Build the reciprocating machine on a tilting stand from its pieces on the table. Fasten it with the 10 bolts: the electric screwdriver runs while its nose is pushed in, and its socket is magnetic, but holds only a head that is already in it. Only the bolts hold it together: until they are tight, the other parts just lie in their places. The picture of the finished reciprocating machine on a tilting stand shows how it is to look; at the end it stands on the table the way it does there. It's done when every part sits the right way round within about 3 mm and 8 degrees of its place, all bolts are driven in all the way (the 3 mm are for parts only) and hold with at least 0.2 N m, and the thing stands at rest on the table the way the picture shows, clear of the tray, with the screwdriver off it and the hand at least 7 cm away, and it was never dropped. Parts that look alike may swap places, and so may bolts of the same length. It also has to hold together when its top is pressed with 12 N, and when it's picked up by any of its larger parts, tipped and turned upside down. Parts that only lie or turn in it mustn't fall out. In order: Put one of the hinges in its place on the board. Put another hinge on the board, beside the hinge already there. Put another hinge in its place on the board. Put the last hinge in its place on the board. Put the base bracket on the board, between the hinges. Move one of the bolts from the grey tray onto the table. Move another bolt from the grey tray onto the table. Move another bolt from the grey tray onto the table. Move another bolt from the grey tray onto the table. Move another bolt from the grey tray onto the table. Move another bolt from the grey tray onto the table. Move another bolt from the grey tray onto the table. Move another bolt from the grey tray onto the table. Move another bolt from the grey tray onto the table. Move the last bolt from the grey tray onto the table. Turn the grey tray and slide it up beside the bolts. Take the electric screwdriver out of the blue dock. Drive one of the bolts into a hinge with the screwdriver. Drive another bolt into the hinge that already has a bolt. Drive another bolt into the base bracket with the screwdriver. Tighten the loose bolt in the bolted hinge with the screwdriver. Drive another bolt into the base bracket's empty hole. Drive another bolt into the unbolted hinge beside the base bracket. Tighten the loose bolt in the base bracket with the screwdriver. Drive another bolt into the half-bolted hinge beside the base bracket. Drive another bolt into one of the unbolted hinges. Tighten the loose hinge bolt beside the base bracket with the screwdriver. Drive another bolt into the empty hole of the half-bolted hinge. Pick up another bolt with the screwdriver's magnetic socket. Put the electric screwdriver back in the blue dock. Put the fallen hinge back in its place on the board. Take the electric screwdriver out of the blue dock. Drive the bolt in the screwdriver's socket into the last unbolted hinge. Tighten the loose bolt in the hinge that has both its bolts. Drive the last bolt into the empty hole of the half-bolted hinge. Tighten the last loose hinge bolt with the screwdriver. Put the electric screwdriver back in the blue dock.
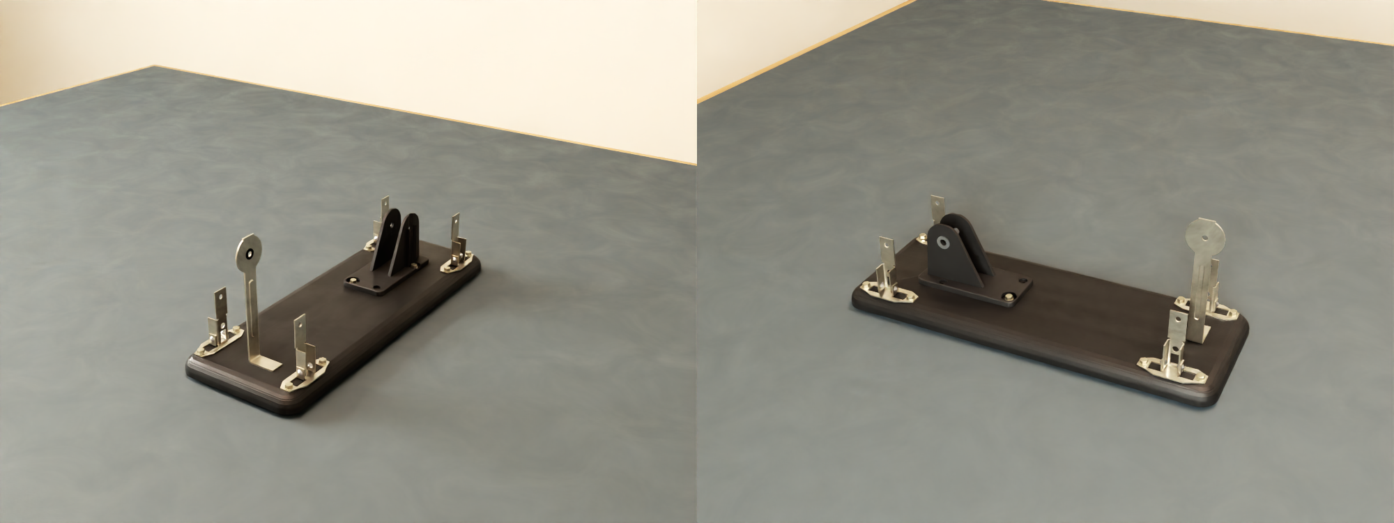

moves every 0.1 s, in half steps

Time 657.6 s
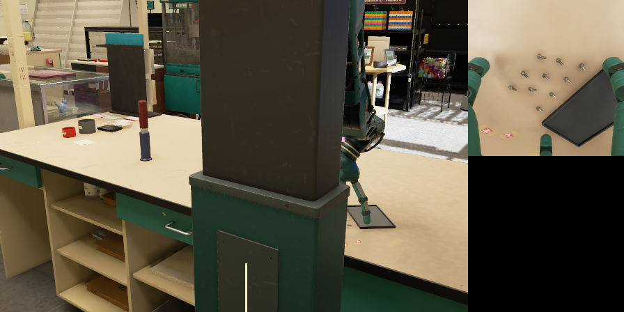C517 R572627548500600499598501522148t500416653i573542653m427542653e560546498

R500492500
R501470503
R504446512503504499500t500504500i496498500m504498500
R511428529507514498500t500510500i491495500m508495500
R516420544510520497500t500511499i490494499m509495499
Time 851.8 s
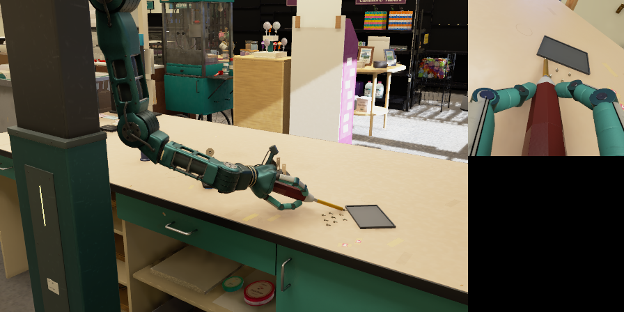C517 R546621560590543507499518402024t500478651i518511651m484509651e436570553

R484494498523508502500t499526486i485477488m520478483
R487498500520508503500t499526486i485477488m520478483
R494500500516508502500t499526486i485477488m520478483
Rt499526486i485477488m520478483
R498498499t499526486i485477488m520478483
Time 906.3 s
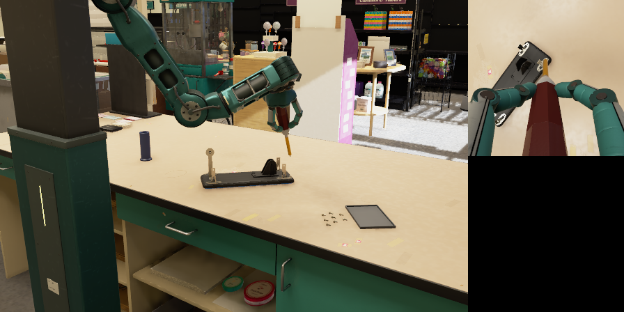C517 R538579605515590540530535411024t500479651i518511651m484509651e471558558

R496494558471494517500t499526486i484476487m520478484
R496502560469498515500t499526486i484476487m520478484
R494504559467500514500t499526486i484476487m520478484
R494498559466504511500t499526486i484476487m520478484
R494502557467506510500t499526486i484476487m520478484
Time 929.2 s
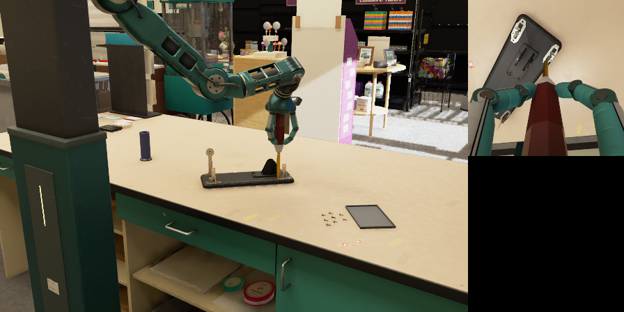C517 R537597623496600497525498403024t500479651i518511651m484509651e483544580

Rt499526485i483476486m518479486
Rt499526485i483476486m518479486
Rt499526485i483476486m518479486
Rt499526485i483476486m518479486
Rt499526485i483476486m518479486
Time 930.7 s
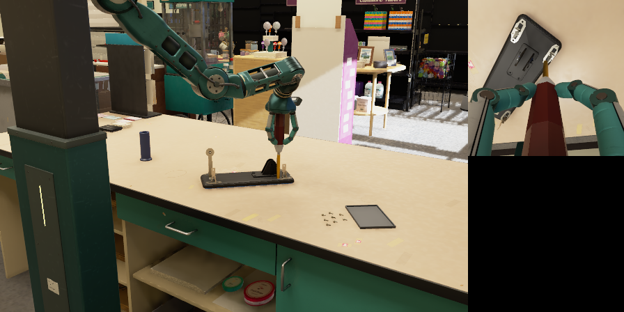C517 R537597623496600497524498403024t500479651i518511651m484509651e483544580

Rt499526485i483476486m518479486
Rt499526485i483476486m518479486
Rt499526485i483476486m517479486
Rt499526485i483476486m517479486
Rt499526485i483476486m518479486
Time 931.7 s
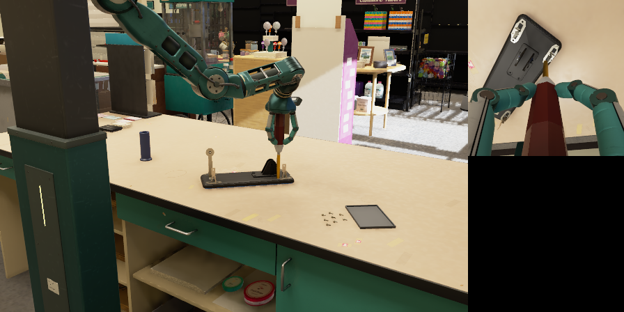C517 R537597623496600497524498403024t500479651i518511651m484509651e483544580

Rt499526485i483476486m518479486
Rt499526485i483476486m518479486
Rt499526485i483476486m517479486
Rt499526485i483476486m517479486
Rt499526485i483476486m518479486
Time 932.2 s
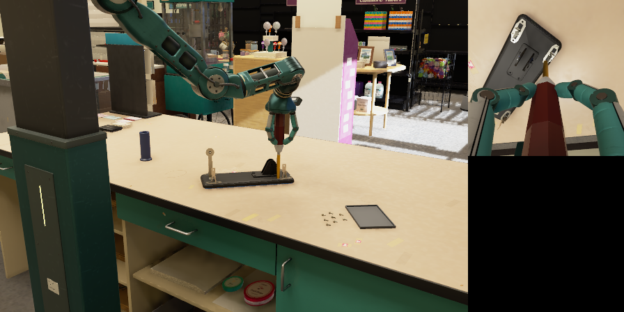C517 R537597623496600497524498403024t500479651i518511651m484509651e483544580

Rt499526485i483476486m518479486
Rt499526485i483476486m518479486
Rt499526485i483476486m517479486
Rt499526485i483476486m517479486
Rt499526485i483476486m518479486
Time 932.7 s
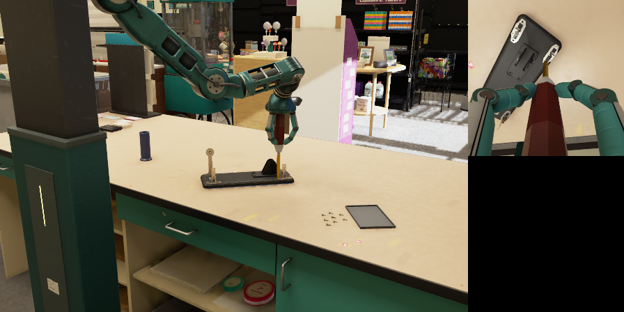C517 R537597623496600497524498403024t500479651i518511651m484509651e483544580

Rt499526485i483476486m518479486
Rt499526485i483476486m518479486
Rt499526485i483476486m517479486
R500496500t499526485i483476486m517479486
R498474499t499526485i483476486m518479486
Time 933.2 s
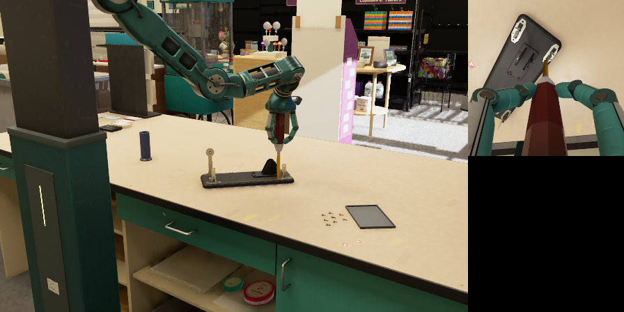C517 R537596622496600496524498403024t500479651i518511651m484509651e483544581

R500444500t499526485i483476486m518479486
R502410501t499526485i483476486m518479486
R500410487505500498500t499526485i483476485m518479486
R496434464517500493500t499526485i483476485m518479486
R496464446526498488500t499526485i483476485m518479486
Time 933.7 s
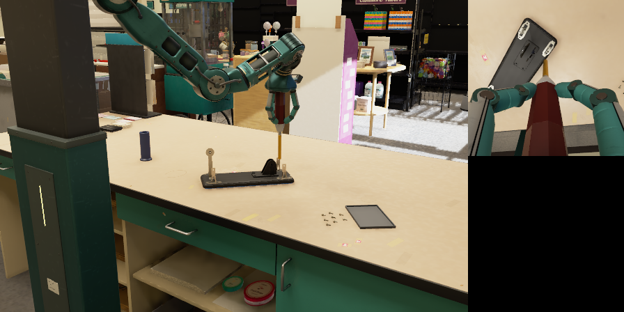C517 R537579620498600502524502403024t500479651i518511651m484509651e484544578

R497484437531498484500t499526485i483476486m518479486
R495496437532500482500t499526486i483476486m518479486
R493500436530502481500t499526486i483476486m518479486
R494500439528506480500t499526485i483476485m518479485
R496500439527508478500t499526485i483476485m518479485
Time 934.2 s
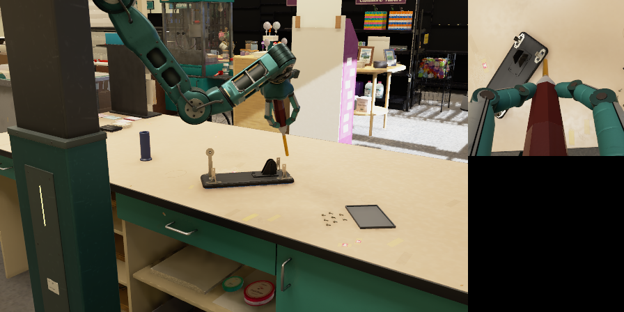C517 R536577602518593532525527407024t500479651i518511651m484509651e473557562

R496502439525512477500t499526485i483476485m518479485
R494502439523514476500t499526485i483476485m518479485
R494502440521516476500t499526485i483476485m518479485
R493502442519520475500t499526485i483476485m518479485
R494502445516522474500t499526485i483476485m518479485
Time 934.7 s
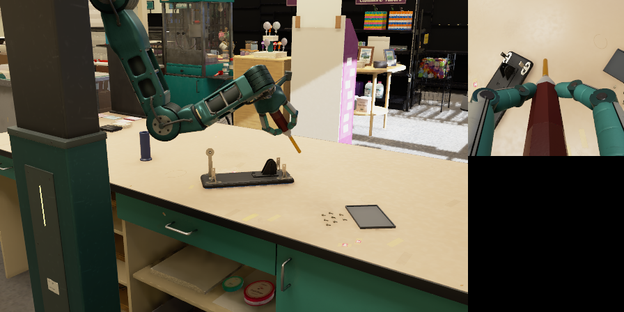C517 R536577586544578545519541411024t500479651i518511651m484509651e455565552

R493502447513522475500t499526485i483476485m518479485
R493500447511524476500t499526485i483476485m518479485
R495500447509528475500t499526485i483476485m518479485
R495500449506530477500t499526485i483476485m518479485
R494502451504530478500t499526486i483476486m518479486
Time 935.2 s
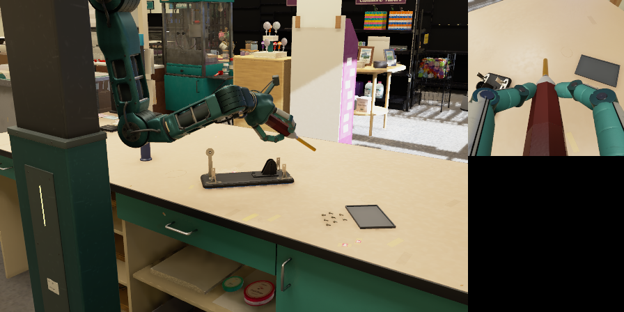C517 R535577572570561537507546412024t500479651i518511651m484509651e437570552

R494502451502530477500t499526486i483476486m518479486
R493502453501532479500t499526485i483476485m518479485
R495502454500532483500t499526485i483476485m518479485
R496504452497532484500t499526485i483476485m518479485
R496522456496530486500t499526485i483476486m518479485
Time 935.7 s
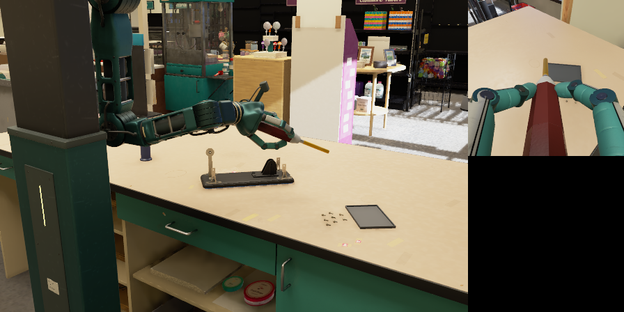C517 R535578558587547514489546412024t500479651i518511651m484509651e423570557

R496556464496526488500t499526485i483476486m518479485
R497584478498518493500t499526485i483476486m518479485
R497598490499508497500t499526485i483476486m518479485
R498602499t499526486i483476486m518479485
R500604500t499526486i483476486m518479485
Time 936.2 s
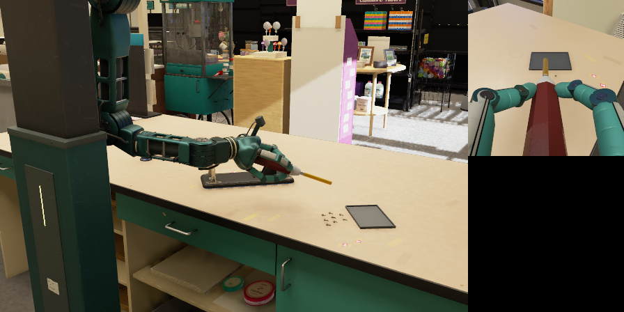C517 R534602554590543504482546413024t500479651i518511651m484509651e418570558

R500596500t499526486i483476486m518479485
R500580500t499526485i483476486m518479485
R502560501t499526485i483476486m518479485
R508542501t499526486i483476486m518479485
R508524501t499526486i483476486m519479485
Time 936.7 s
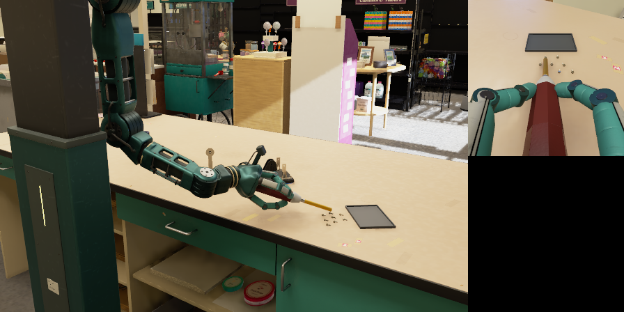C517 R536619554590543504482546413024t500479651i518511651m484509651e426570556

R504510501t499526486i483476486m519479485
R500500500500500500500t499526486i483476486m519479485
Rt499526486i483476486m519479485
Rt499526486i483476486m519479485
Rt499526486i483476486m519479485
Rt499526486i483476486m519479485
Rt499526486i483476486m519478485
Rt499526486i483476486m519478485
Rt499526486i483476486m519478485
Rt499526486i483476486m519478485
Rt499526486i483476486m519478485
Rt499526486i483476486m519478485
Rt499526485i483476486m519478484
Rt499526485i483476486m519478484
Rt499526485i483476486m519478484
Rt499526486i483476486m519478485
Rt499526486i483476486m519478485
Rt499526485i483476486m519478484
Rt499526485i483476486m519478484
Rt499526485i483476486m519478484
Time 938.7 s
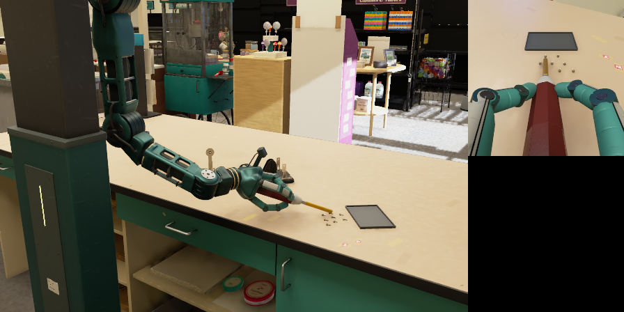C517 R536620554590543504482546413024t500479651i518511651m484509651e427570555

Rt499526485i483476486m519478484
Rt499526485i483476486m519478484
Rt499526485i483476486m519478484
Rt499526485i483476486m519478484
Rt499526485i483476486m519478484
Rt499526486i483476486m519478484
Rt499526486i483476486m519478484
Rt499526486i483477486m519478484
Rt499526485i483477486m519478484
Rt499526485i483477486m519478484
Rt499526486i483477486m519478484
Rt499526486i483477486m519478484
Rt499526486i483477486m519478484
Rt499526486i483477486m519478484
Rt499526486i483477486m519478484
Rt499526486i483477486m519478484
R510500495499500502500t499526486i483477486m519478484
R526500486501500504500t499526486i483477486m519478484
R531502484501500504500t499526486i483477486m519478484
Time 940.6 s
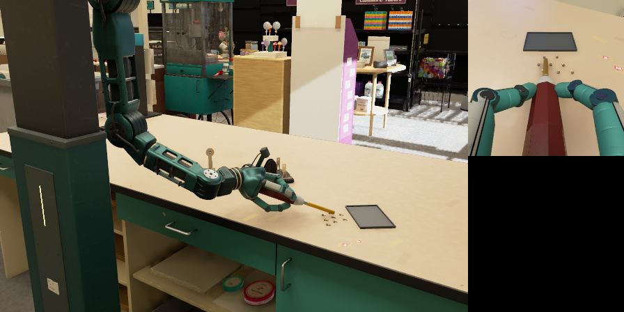C517 R539620553590544504481545413024t500479651i518511651m484509651e429570554

R523502489t499526486i483477487m519478484
R514504496499500502500t499526486i483477487m519478484
R513502500t499526486i483477487m519478484
R508500503t499526486i483477486m519478484
R503498503t499526486i483477486m519478484
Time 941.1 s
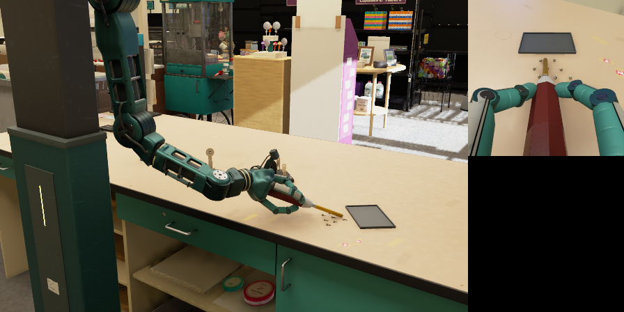C517 R543621552589546504481545413024t500479651i518511651m484509651e434570553

R500498506t499526486i483477486m519478484
R500498506t499526486i483477486m519478484
R498498506t499526486i483477486m519478484
R499498504t499526486i483477486m519478484
Rt499526486i483477486m519478484
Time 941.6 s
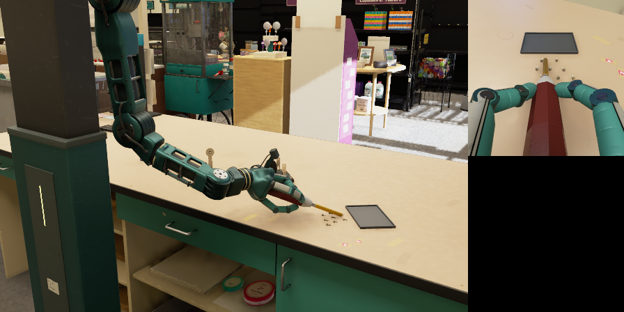C517 R543621553589546504481545413024t500479651i518511651m484509651e434570553

R499498502t499526486i483477486m519478484
R500498500t499526486i483477486m519478484
R499498496t499526486i483477486m519478484
R494496494t499526486i483477486m519478484
R484494497t499526486i483477486m519478484
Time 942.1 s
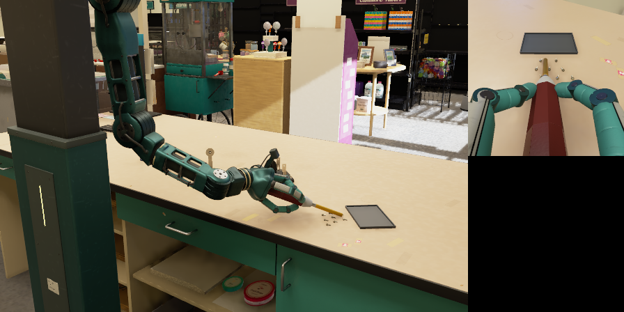C517 R543621552589546504481545413024t500479651i518511651m484509651e434570553

R475496506t499526486i483477486m519478484
R469498516t499526486i483477486m519478484
R475500517t499526486i483477486m519478484
R488500509t499526486i483477486m519478484
Rt499526486i483477486m519478484
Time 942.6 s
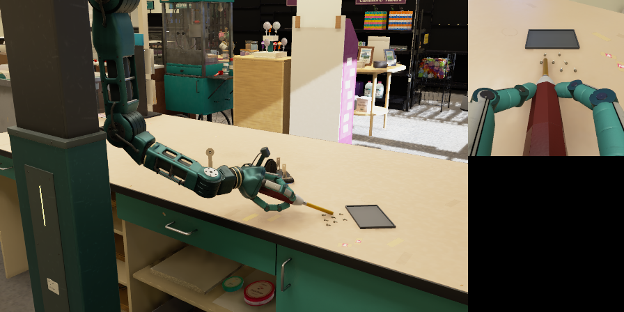C517 R537621555589546504481545413024t500479651i518511651m484509651e428570555

Rt499526486i483477486m519478484
Rt499526486i483477486m519478484
Rt499526486i483477486m519478484
R497498501t499526486i483477486m520478483
Rt499526486i483477486m520478483
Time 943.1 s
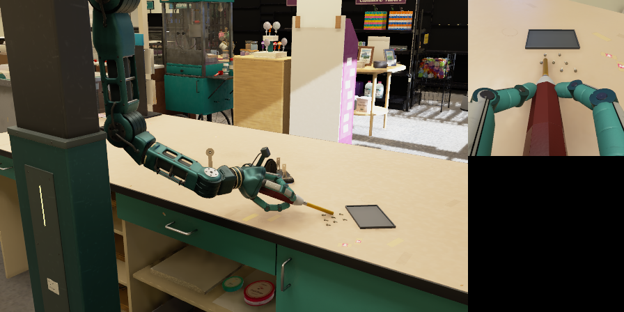C517 R537621555589546504481545413024t500479651i518511651m484509651e428570555

Rt499526486i483477486m520478483
Rt499526486i483477486m519478484
Rt499526486i483477486m519478484
Rt499526486i483477486m519478484
Rt499525486i483477486m520478483
Rt499525486i483477486m520478483
Rt499525486i483477486m520478483
Rt499526486i483477486m519478483
Rt499526486i483477486m519478483
Rt499525486i483477486m519478484
Rt499525486i483477486m519478484
Rt499526486i483477486m519478484
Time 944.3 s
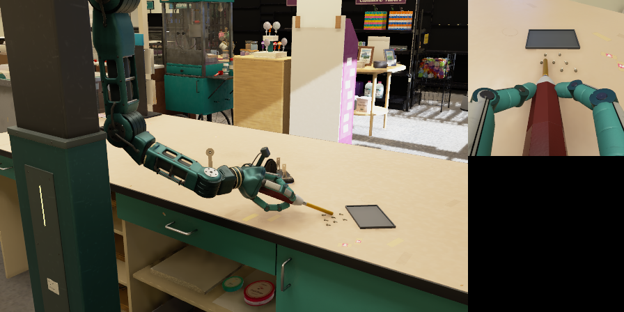C517 R537621555589546504481545413024t500479651i518511651m484509651e428570555

Rt499526486i483477486m519478484
Rt499525486i483477486m519478484
Rt499525486i483477486m519478484
Rt499525486i483477486m519478484
Rt499526486i483477486m519478484
Rt499525486i483477486m519478484
Rt499525486i483477486m519478484
Rt499525486i483477486m519478484
Rt499525486i483477486m519478484
Rt499525486i483477486m519478484
Rt499525486i483477486m519478484
Rt499525486i483477486m519478484
Rt499525486i483477486m519478484
Rt499525486i483477486m519478484
Rt499525486i483477486m519478484
R502498505t499525486i483477486m519478484
R512496515t499525486i483477486m519478484
R518494521t499525486i483477486m519478484
R518498515t499525486i483477486m519478484
R516502508t499525486i483477486m519478484
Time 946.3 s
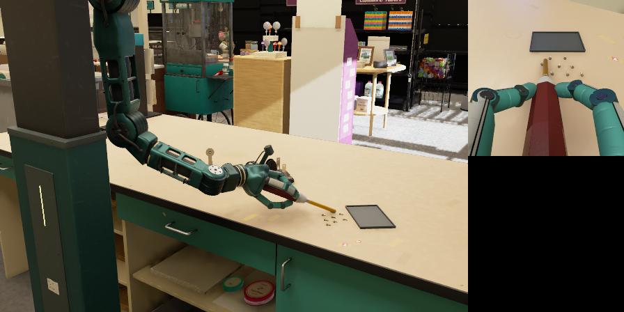C517 R540620558589546504481545413024t500479651i518511651m484509651e429570555

R514502503t499525486i483477486m519478484
R511500500t499525486i483477486m519478484
R506498496t499525486i483477486m519478484
R502498494t499525486i483477486m519478484
R498498493t499525486i483477486m519478484
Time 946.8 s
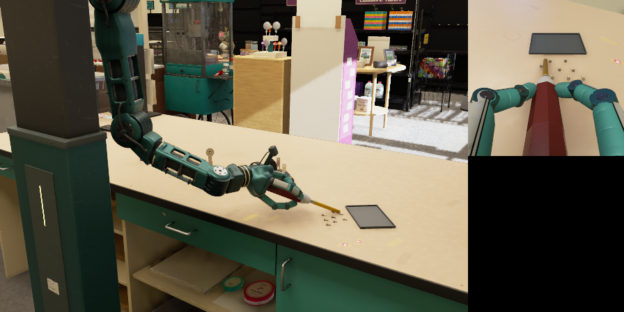C517 R543621558589546504481545413024t500479651i518511651m484509651e432570554

R498498493t499525486i483477486m519478484
Rt499525486i483477486m519478484
Rt499525486i483477486m519478484
R499498504t499525486i483477486m519478484
R496498505t499525486i483477486m519478484
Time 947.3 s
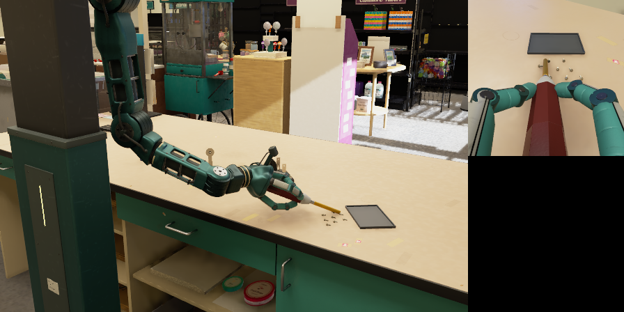C517 R543621557589546504481545413024t500479651i518511651m484509651e432570554

R488496504t499525486i483476486m519478484
R478494496t499525486i483476486m519478484
R471496486t499525486i483476486m519478484
R475498481t499525486i483476486m519478484
R488500487t499525486i483476486m519478484
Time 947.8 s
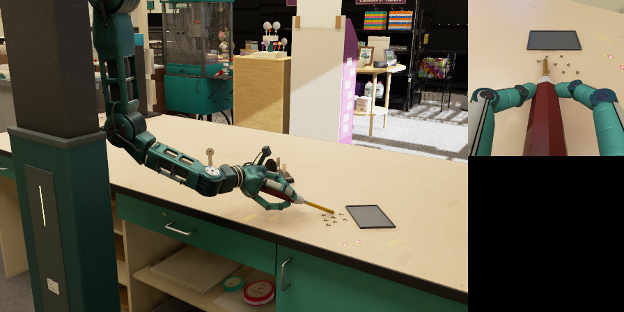C517 R538620556589546504481545413024t500479651i518511651m484509651e428570555

Rt499525486i483476486m519478484
Rt499525486i483476486m519478484
Rt499525486i483476486m519478484
Rt499525486i483476486m519478484
Rt499525486i483476486m519478484
Rt499525486i483476486m519478484
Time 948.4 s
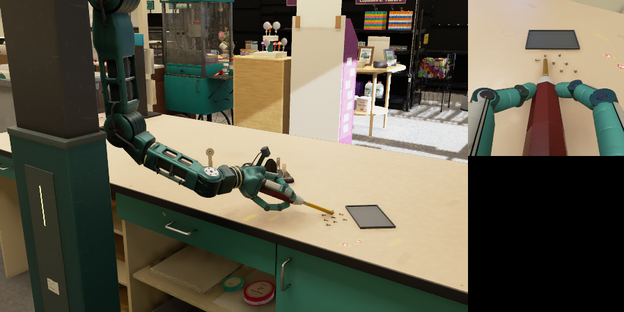C517 R537620555589546504481545413024t500479651i518511651m484509651e428570555

Rt499525486i483476486m519478484
Rt499525486i483476486m519478484
Rt499525486i483476486m519478484
Rt499525486i483476486m519478484
Rt499525486i483476486m519478484
Rt499525486i483476486m519478484
Rt499525486i483476486m519478484
Rt499525486i483476486m519478484
Rt499525486i483476486m519478484
Rt499525486i483476486m519478484
Rt499525486i483476486m519478484
Rt499525486i483476486m519478484
Rt499525486i483476486m519478484
Rt499525486i483476486m519478484
Rt499525486i483476486m519478484
Rt499525486i483476486m519478484
Rt499525486i483476486m519478484
Rt499525486i483476486m519478484
Rt499525486i483476486m519478484
Rt499525486i483476486m519478484
Rt499525486i483476486m519478484
Rt499525486i483476486m519478484
Rt499525487i483476486m519478484
Rt499525487i483476486m519478484
Rt499525486i483476486m519478484
Rt499525486i483476486m519478484
Rt499525486i483476486m519478484
R503498503t499525486i483476486m519478484
R512498513501500498500t499525486i483476486m519478484
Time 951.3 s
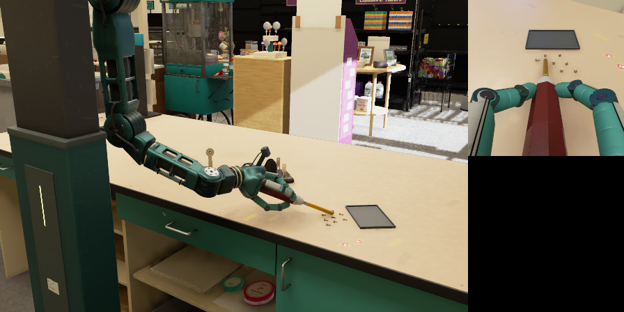C517 R538621555589546504481545413024t500479651i518511651m484509651e428570555

R519498519t499525486i483476486m519478484
R518500515t499525486i483476486m519478484
R516500508t499525486i483476486m519478484
R514502503t499525486i483476486m519478484
R511502500t499525486i483476486m519478484
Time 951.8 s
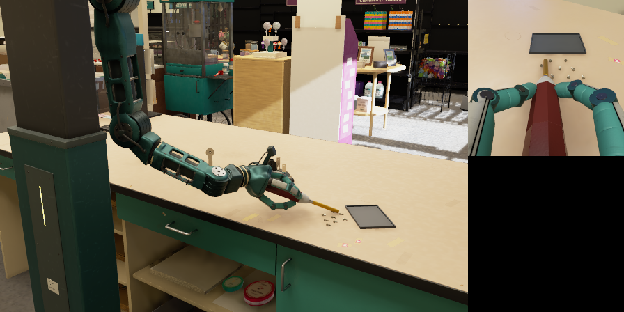C517 R542621558589545504481545413024t500479651i518511651m484509651e432570554

R506498496t499525486i483476486m519478484
R500498494t499525486i483476486m519478484
R498498493t499525486i483476486m519478484
R498500493t499525486i483476486m519478484
Rt499525486i483476486m519478484
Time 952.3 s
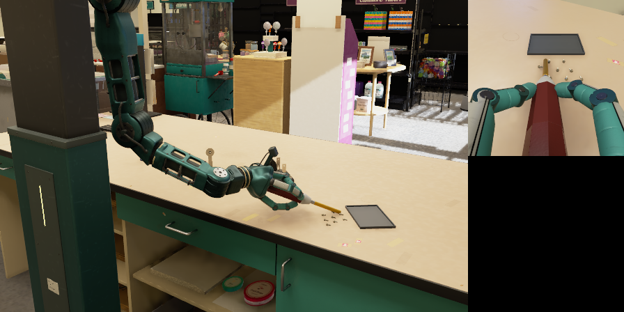C517 R543621557589545504481545413024t500479651i518511651m484509651e433570554

R500498500t499525486i483476486m519478484
R499498504t499525486i483476486m519478484
R495496507t499525486i483476486m519478484
R486494504t499525486i483476486m519478484
R478494496t499525486i483476486m519478484
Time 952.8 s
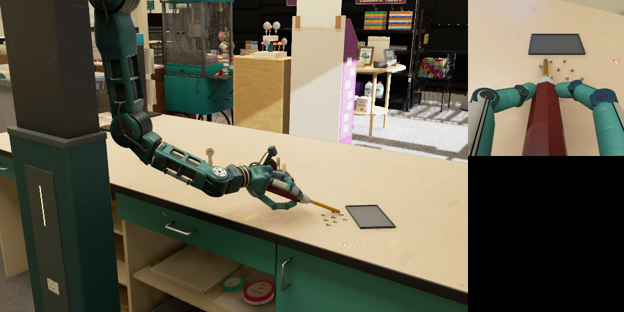C517 R542621558589545504481545413024t500479651i518511651m484509651e431570554

R471496486t499525486i483476486m519478484
R475500481t499525486i483476486m519478484
R488500487t499525486i483476486m519478484
Rt499525487i483476486m519478484
Rt499525487i483476486m519478484
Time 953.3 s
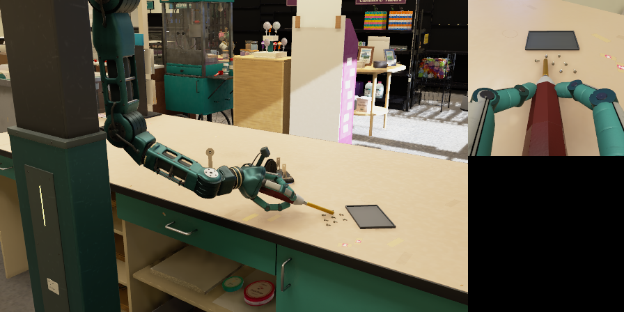C517 R538620555589545504481545413024t500479651i518511651m484509651e428570555

Rt499525486i483476486m519478484
Rt499525486i483476486m519478484
R498498499t499525486i483476486m519478484
Rt499525486i483476486m519478484
Rt499525486i483476486m519478484
Rt499525487i483476486m519478484
Rt499525487i483476486m519478484
Rt499525486i483476486m519478484
Rt499525486i483476486m519478484
Rt499525486i483476486m519478484
